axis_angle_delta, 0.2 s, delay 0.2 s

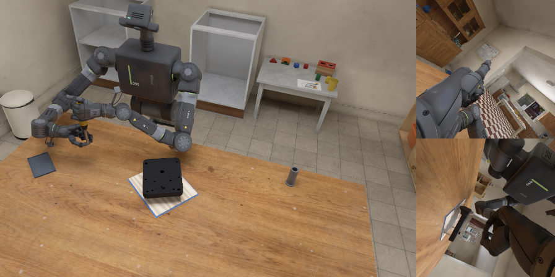R 429 -116 160, 35 92 -20, -93 36 0, 0, tips 17 40 107, 19 51 108, 7 45 62, -10 43 56, -22 42 51. L 419 -178 370, -8 -99 11, -98 6 -19, 0, tips 66 -95 79, 21 -34 65, 6 -30 59, -11 -27 54, -29 -43 71. Base. Camera 1317 625 1126, -75 -17 -65, -27 96 7

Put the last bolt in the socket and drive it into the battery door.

right position: 0.3 0.1 0.1; rotation: 0.05 0.02 -1.00 4.0; thumb: 0.1 1.4 -0.9; index: 0.4 -1.5 -1.2; middle: 0.0 0.0 0.0; ring: 0.0 0.1 0.0; little: 0.0 0.0 0.0
left position: 0.0 0.0 0.0; gripper: 0.1; thumb: -0.2 -0.1 0.0; index: 0.0 -0.1 -0.3; middle: 0.0 -0.2 -0.1; ring: 0.0 -0.2 -0.3; little: 0.0 0.0 -0.2
